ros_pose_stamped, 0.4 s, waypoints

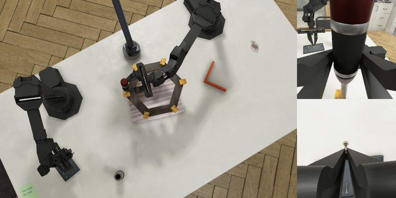R 355 -545 82, 3 22 -97, 99 14 6, 2. L 243 -146 324, -23 -94 -26, -97 23 1, 30. Camera 515 -192 1414, -16 10 -98, 50 87 0
right_pose: {position: {x: 0.3546, y: -0.5449, z: 0.0822}, orientation: {x: -0.650, y: -0.751, z: -0.094, w: 0.063}}
right_gripper: {position: 0.0020}
left_pose: {position: {x: 0.2434, y: -0.1465, z: 0.3237}, orientation: {x: 0.495, y: -0.622, z: 0.373, w: 0.479}}
left_gripper: {position: 0.0299}

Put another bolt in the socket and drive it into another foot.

right_pose: {position: {x: 0.3501, y: -0.4680, z: 0.0973}, orientation: {x: -0.629, y: -0.751, z: -0.159, w: 0.122}}
right_gripper: {position: 0.0000}
left_pose: {position: {x: 0.2425, y: -0.1464, z: 0.3221}, orientation: {x: 0.491, y: -0.627, z: 0.374, w: 0.476}}
left_gripper: {position: 0.0253}
